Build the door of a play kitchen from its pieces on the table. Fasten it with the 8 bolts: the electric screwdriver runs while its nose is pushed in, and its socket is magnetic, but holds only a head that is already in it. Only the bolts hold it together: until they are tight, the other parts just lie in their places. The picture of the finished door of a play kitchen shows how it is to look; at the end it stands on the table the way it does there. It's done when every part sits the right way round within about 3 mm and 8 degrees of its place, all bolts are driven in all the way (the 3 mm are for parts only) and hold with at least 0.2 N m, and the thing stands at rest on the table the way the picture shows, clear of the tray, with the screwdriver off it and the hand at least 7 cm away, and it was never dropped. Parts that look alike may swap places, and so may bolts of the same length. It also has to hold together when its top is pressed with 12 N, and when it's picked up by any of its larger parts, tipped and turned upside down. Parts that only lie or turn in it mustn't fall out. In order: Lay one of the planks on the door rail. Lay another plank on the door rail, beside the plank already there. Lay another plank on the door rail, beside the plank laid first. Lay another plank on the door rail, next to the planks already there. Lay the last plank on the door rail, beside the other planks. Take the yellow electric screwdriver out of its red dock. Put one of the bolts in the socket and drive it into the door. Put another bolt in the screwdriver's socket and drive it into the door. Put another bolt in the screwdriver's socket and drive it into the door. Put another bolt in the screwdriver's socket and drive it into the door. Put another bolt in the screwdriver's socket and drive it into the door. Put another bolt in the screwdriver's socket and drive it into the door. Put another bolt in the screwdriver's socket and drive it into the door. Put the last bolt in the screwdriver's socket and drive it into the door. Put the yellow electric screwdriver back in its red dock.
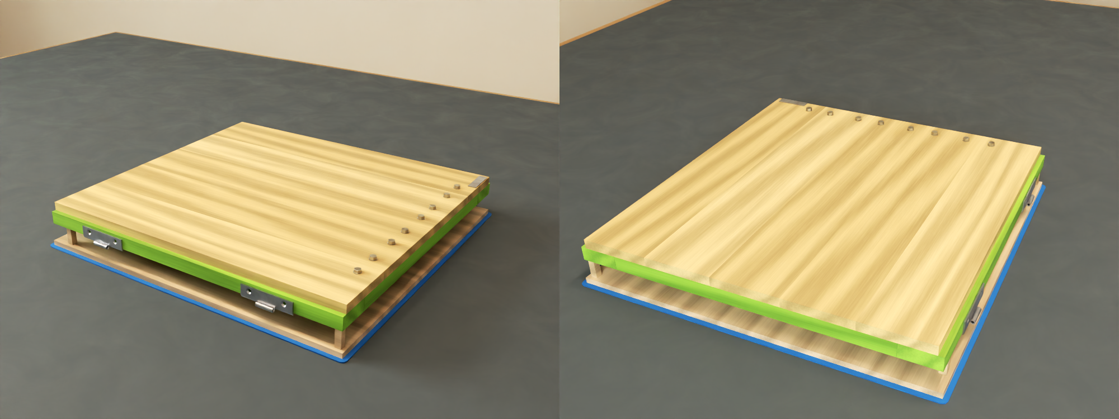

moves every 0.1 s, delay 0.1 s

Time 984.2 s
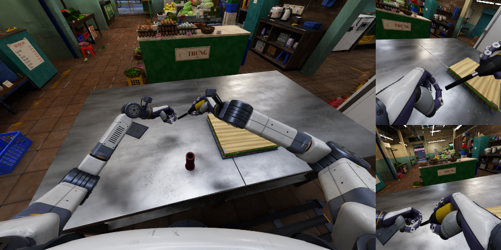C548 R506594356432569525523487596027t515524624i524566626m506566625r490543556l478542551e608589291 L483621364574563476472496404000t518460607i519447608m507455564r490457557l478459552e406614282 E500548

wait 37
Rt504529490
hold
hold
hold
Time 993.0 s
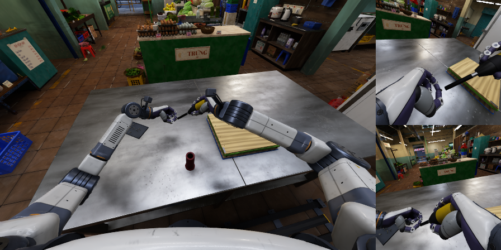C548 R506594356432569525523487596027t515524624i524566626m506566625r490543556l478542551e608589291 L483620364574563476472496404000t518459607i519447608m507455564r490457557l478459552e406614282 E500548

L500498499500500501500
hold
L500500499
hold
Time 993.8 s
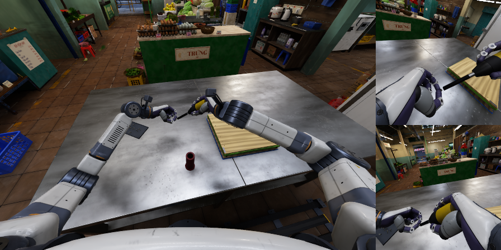C548 R506594356432569525523487596027t515524624i524566626m506566625r490543556l478542551e608589291 L484619363573564476472496404000t518459607i519447608m507455564r490457557l478459552e405614281 E500548

L502499501
L503500504
L503499505
L502499502
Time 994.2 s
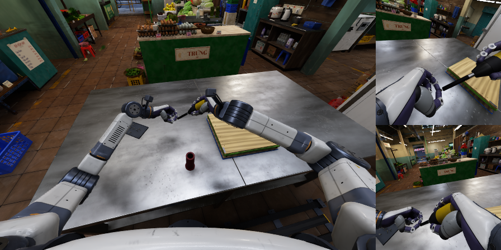C548 R506594356432569525523487596027t515524624i524566626m506566625r490543556l478542551e608589291 L485619364573564476472496404000t518459607i519447608m507455564r490457557l478459552e406614282 E500548

L501499498
L500499494
L499499494
L500499497
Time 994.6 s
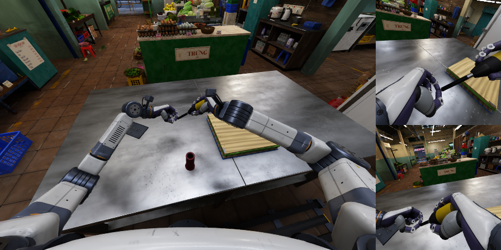C548 R506594356432569525523487597027t515524624i524566626m506566625r490543556l478542551e608589291 L485619363573564476472496404000t518459606i519447608m507455564r490457557l478459552e406614282 E500548

R501499500 L502499501
L503500504
L503500505
L502500502
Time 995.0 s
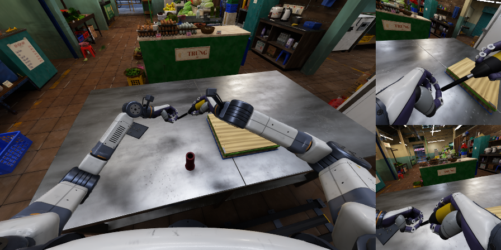C548 R506594356432569525523487596027t515524624i524566626m506566625r490543556l478542551e608589291 L485619364573564476472496404000t518459606i519447608m507455564r490457557l478459552e407614283 E500548

L500499498
L499499495
L498499494
L498499496
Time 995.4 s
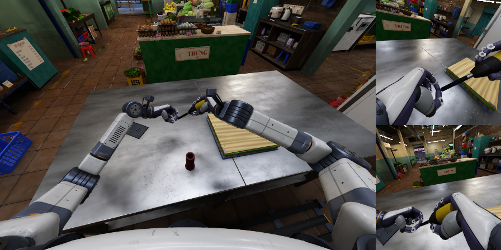C548 R506594356432569525523487597027t515524624i524566626m506566625r490543556l478542551e608589291 L485619363573564476472496404000t518459606i519446608m507455564r490457557l478459552e406614282 E500548

hold
Ri499487495 L500499499
hold
hold
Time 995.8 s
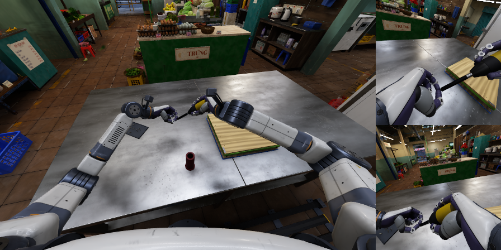C548 R506594356432569525523488597027t515524624i525565625m506566625r490543556l478542551e608589291 L485618362573564476472496404000t518459606i519446608m507455564r490457557l478459552e405614282 E500548

hold
hold
Rt504529490 L501500499
hold
Le505504498
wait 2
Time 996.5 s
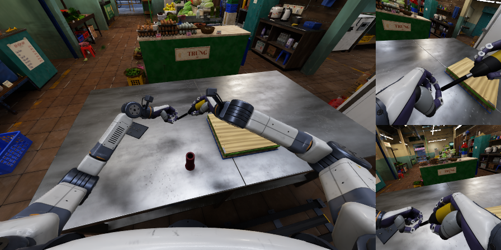C548 R506594356432569525523488597027t515524624i525565625m506566625r490543556l478542551e608589291 L485618362573564476472496404000t518459606i519446608m507455564r490457557l478459552e407615281 E500548

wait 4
Rm499488495
hold
hold
Rt504529490i497487496m500489496
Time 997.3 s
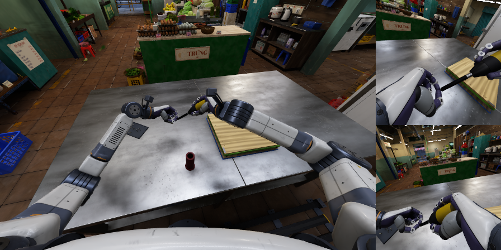C548 R506594356432569524523488597027t516524624i525565625m506566625r490543556l478542551e608589291 L485618362573564476472496404000t518459606i519446608m507455564r490457557l478459552e407615281 E500548

hold
hold
Rt504529490
hold
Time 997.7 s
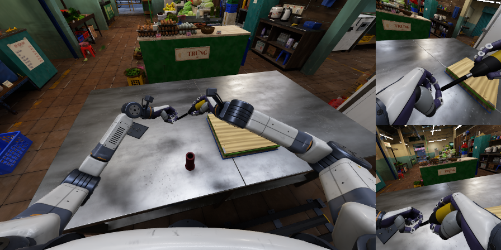C548 R506594356432569524523488597027t516524624i524565625m506566625r490543556l478542551e608589291 L485618362573564476472496404000t518459606i519446608m507455564r490457557l478459552e407615281 E500548

hold
hold
Lt501496498
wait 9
Lt502494497i501507497
L501499502t502491494i501510494
L502499503t502489493i502511493r500500499
Rt503529490 L504496501500499501500i500511493m500500499
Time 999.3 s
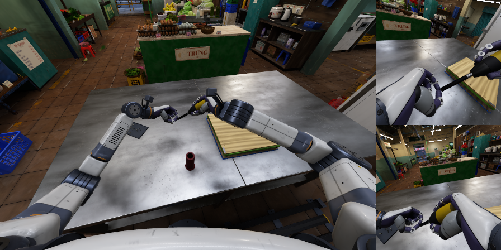C548 R506594356432569525523488597027t516524624i524565625m506566625r490543556l478542551e608589291 L485619363573564476472496404000t519459607i523447608m507455564r490457557l478459552e407615282 E500548

L505494499499498502500l500500499
L504495498499497504500t503489493r500499499
L504495498499497506500m500500499
L503495498498496507500
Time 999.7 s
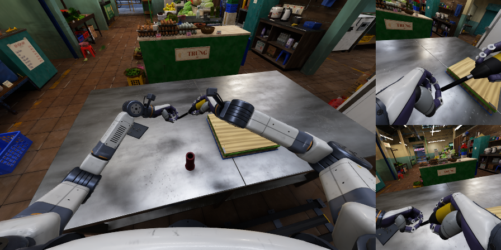C548 R506594356432569525523487596027t516524624i524565625m506566625r490543556l478542551e608589291 L486618363571567477476493403000t518458606i519446608m507455563r490457556l478459551e407614283 E500548

L502496499498496506500
L502497499
L502498499501500500500l500499500
L502498499501503495500
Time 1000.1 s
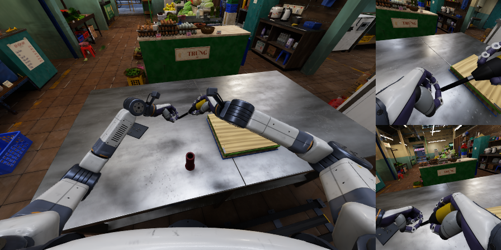C548 R506594356432569525523487596027t516524624i524565625m506566625r490543556l478542551e608589291 L486617363567571479480489403000t518458606i519446608m507455563r490457556l478459551e407613284 E500548

L502499500502505491500
L502499500502505489500
L501499500502504491500
L500499500502503495500
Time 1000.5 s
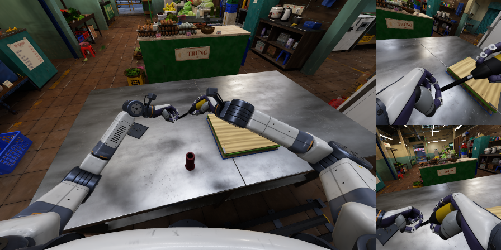C548 R506594356432569525523487596027t516524624i524565625m506566625r490543556l478542551e608589291 L486618363573564476474493404000t518458606i519446608m507455563r490457556l478458551e407615282 E500548

L500500500501501499500
hold
hold
hold
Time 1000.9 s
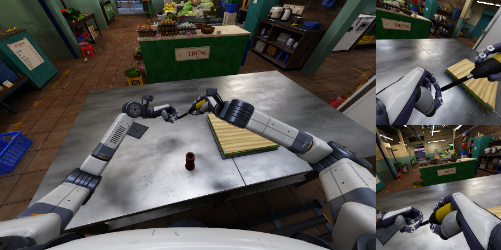C548 R506594356432569525523487596027t516524624i524565625m506566625r490543556l478542551e608589291 L486618363575562475472495404000t518458606i519446608m507455563r490457556l478458551e408615282 E500548

L501498499
L501498499501501500500
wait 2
Lt503491494i501510494
Lt503493496i501508495
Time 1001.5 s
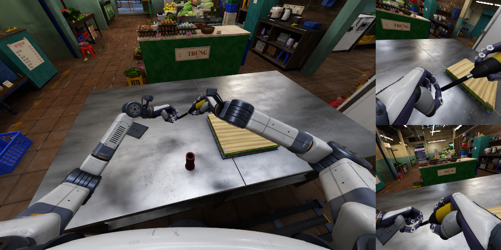C548 R506594356432569525523487596027t516524624i524565625m506566625r490543556l478542551e608589291 L485618363574562475472496404000t518458606i520446608m507455563r490457556l478458551e407615282 E500548

Lt502495497i500506496
L501499499t501496497
Lt501497498i500504498
L500501500m500500501r500501501l501501501
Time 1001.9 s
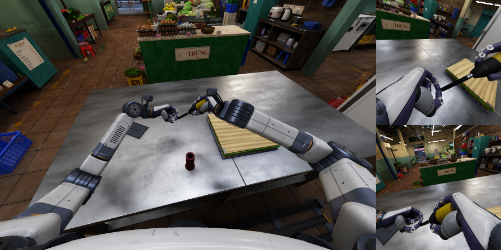C548 R506594356432569525523487597027t516524624i524565625m506566625r490543556l478542551e608589291 L485618363575562475472496404000t518459606i520447608m507455563r490457556l478458551e407615282 E500548

L498502500t501498498i500503498m500501502r500501502l501501502
L497503501t501498499m500501503r500501502l501501502
L496504502i500502499m500501503r500501502l501501502
L495505502m499500503r500501502l500501502
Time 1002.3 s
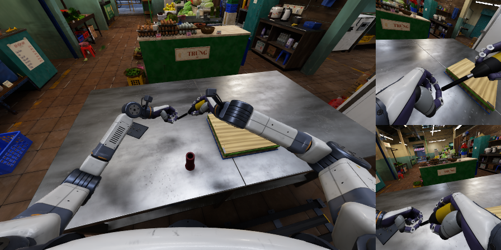C548 R506594356432569525523487597027t516524624i524566625m506566625r490543556l478542551e608589291 L484619363575562475471496404000t518459606i519447608m507456566r490458558l479459553e407615281 E500548

L494506502t500498499r500501502
L494506502m500500502l500500502
L494506502m500500502r500500501
L496505501r500500501
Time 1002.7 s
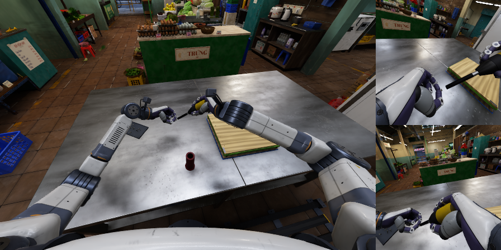C548 R506594356432569525523487596027t516524624i524566625m506566625r490543556l478542551e608589291 L482622364575562475471496404000t518459606i519447608m506456568r490459561l478460555e407616281 E500548

Lr500500501
Lm500500501
L500500500r500500501
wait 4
Rt503529490
Rm500488495 L500499500500499500500t500497498i501504498r500500499
L500498500499499500500t500496498m500500498r500500498l500500499
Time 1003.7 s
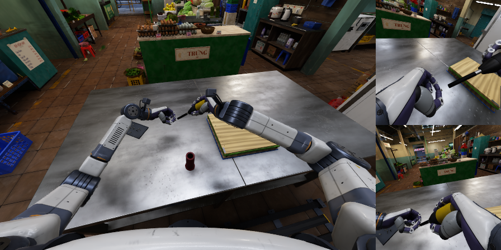C548 R506594356432569525523487596027t516524624i524566625m506566625r490543556l478542551e608589291 L482622365575562475472496404000t518459606i519447608m506456569r490459562l478460556e407616280 E500548

L501498500m500500497r500500497l500500498
L502497499
L502497499m500499497r500499498l500499498
L502497499r500499498
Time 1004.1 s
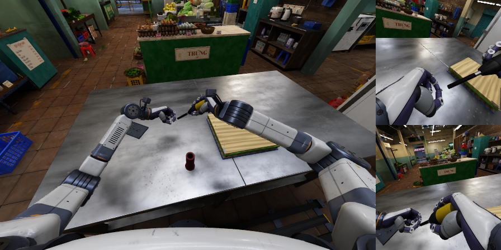C548 R506594356432569525523487596027t516524624i524566625m506566625r490543556l478542551e608589291 L482621364575562475472495404000t518459607i519447608m506456567r490459559l478460554e407615281 E500548

L502498499
hold
hold
hold
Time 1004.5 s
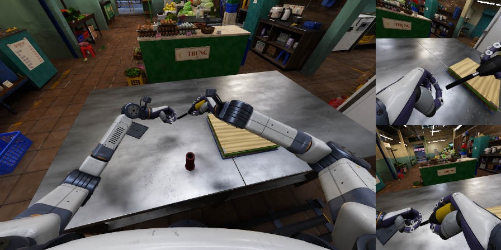C548 R506594356432569525523487596027t516524624i524566625m506566625r490543556l478542551e608589291 L483621364575562475472495404000t518459607i519447608m506455565r490458557l479459552e407615281 E500548

hold
hold
Ll501500499
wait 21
Li501504497
hold
hold
hold
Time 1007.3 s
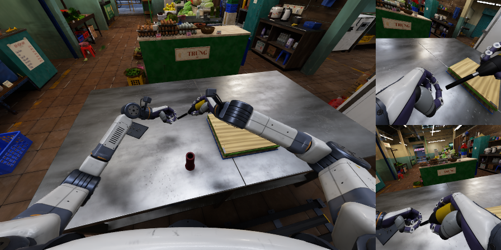C548 R506594356432569525523487596027t516524624i524566625m506566625r490543556l478542551e608589291 L483621364575562475472495404000t518459607i520447608m506455565r490458557l479459552e407615281 E500548

hold
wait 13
Li500504498
hold
hold
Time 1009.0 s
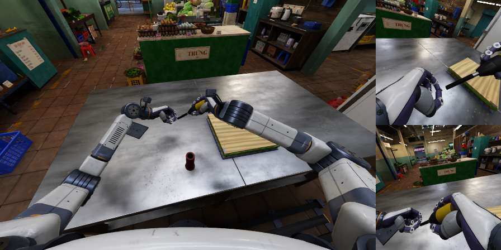C548 R506594356432569525523487596027t516524624i524566625m506566625r490543556l478542551e608589291 L483621364575562475472495404000t518459607i520447608m506455565r490458557l479459552e407615281 E500548

hold
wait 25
Rt502529490
hold
hold
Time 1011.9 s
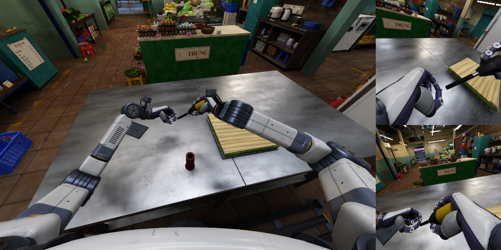C548 R506594356432569525523487596027t515524624i524566625m506566625r490543556l478542551e608589291 L483621364575562475472495404000t518459607i519447608m506455565r490458557l479459552e407615281 E500548

Rt503529490
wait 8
Rt504529490
hold
hold
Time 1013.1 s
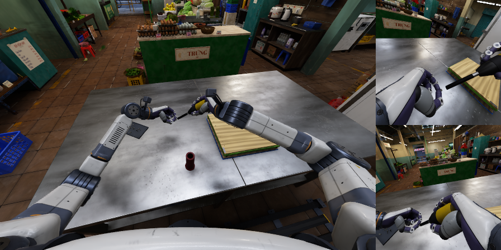C548 R506594356432569525523487596027t515524624i524566625m506566625r490543556l478542551e608589291 L483621364575562475472495404000t518459607i519447608m506455565r490458557l479459552e407615281 E500548

hold
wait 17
L500498500500499501500
L500494498500499502500
L500493498
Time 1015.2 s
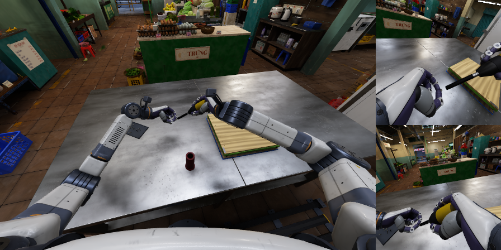C548 R506594356432569525523487596027t516524624i524566625m506566625r490543556l478542551e608589291 L483620364574563476473495404000t518459607i519447608m506455565r490458557l479459552e407615281 E500548

L500494498500500501500
hold
hold
L501500499
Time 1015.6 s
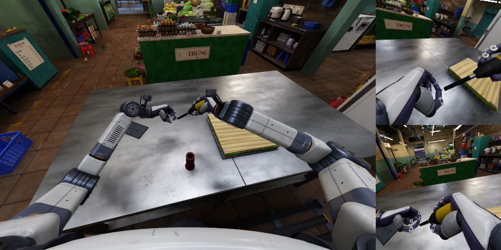C548 R506594356432569525523487596027t516524624i524566625m506566625r490543556l478542551e608589291 L483618364574563476473494404000t518459607i519447608m506455565r490458557l479459552e406615282 E500548

hold
L501499498
L500499496
hold
L502499500
